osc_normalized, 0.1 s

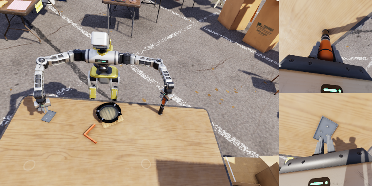R 482 -438 90, -2 0 -100, 38 -92 0, 11. L 400 575 180, 0 0 -100, -87 -50 1, 37. Base. Camera 1431 153 1396, -67 12 -73, 5 99 12

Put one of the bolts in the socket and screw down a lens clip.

[0.003, 0.011, -0.021, 0.002, 0.003, -0.291, 0.79, 0.000, 0.000, 0.000, 0.000, 0.000, 0.000, 0.52, 0.000, 0.000, 0.000]
